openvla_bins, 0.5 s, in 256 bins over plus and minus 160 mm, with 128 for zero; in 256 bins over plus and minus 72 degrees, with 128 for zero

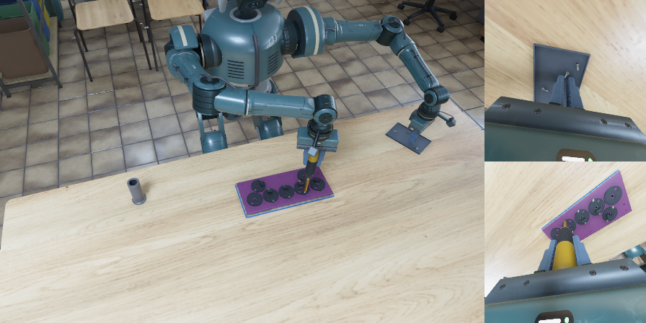R 212 -2 1090, 0 64 77, -99 -9 7, 30. L 662 -89 1391, -1 64 77, -75 50 -44, 7. Base. Camera 1031, 1 -64 -77

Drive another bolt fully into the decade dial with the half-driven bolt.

128 133 135 128 128 128 0 128 135 134 128 128 128 20 128 128 128
